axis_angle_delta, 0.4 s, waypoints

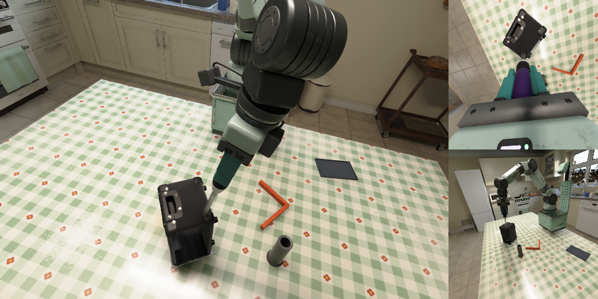R 517 36 358, 7 -22 -97, -99 13 -10, 30. Camera 764 76 651, -70 -14 -70, -28 95 9

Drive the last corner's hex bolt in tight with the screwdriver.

position: -0.9 3.7 -1.4; rotation: -0.97 -0.23 0.00 15.9; gripper: 0.0
